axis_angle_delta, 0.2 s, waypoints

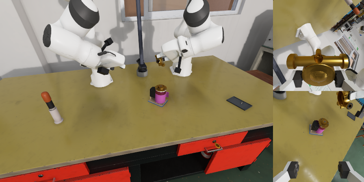R 488 -222 312, -34 71 -61, 69 63 35, 64. L 414 21 305, -42 -80 -43, 57 -60 56, 49. Camera 1067 -222 563, -82 12 -56, 18 98 -4

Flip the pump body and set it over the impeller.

right position: 0.7 -2.7 -0.9; rotation: -0.77 -0.45 0.46 13.7
left position: -0.1 0.3 -1.2; rotation: 0.46 -0.58 -0.68 13.3; gripper: 4.2
